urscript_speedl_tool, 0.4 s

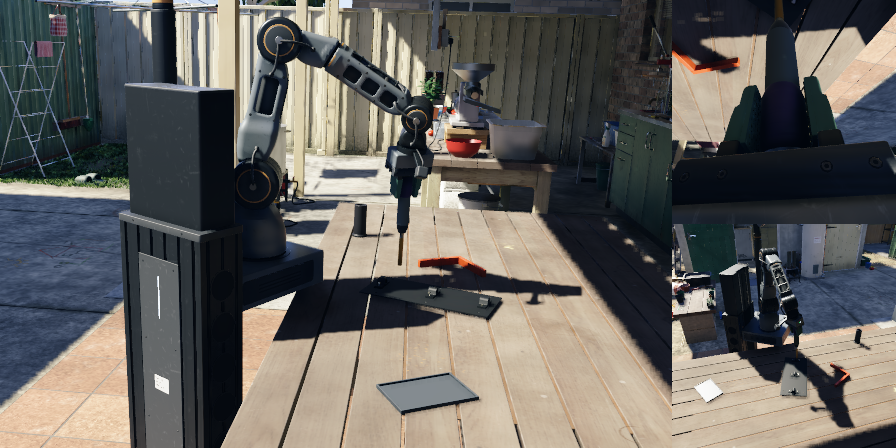R 170 320 1585, -8 96 26, -94 2 -34, 35. Base. Camera 571, 1 25 97, 100 -3 0

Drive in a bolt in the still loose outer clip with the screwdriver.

speedl(in_tool([-0.065, 0.031, 0.082, -0.13, 0.16, -0.50]), a=5)
rq_move(255)
set_base([0.000, 0.000, 0.000])
